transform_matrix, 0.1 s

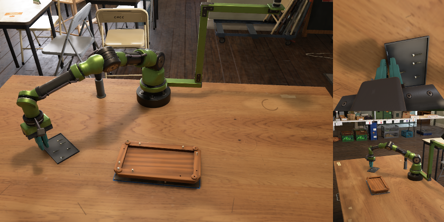R 390 -400 29, 0 0 -100, -75 66 0, 9. Camera 1166 121 830, -79 -4 -61, -6 100 1
matrix: -0.661 -0.750 0.004 0.390 -0.750 0.661 0.000 -0.400 -0.003 -0.003 -1.000 0.029; gripper: 0.009

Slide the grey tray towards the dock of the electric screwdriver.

matrix: -0.661 -0.750 0.003 0.390 -0.750 0.661 0.000 -0.400 -0.002 -0.003 -1.000 0.028; gripper: 0.010
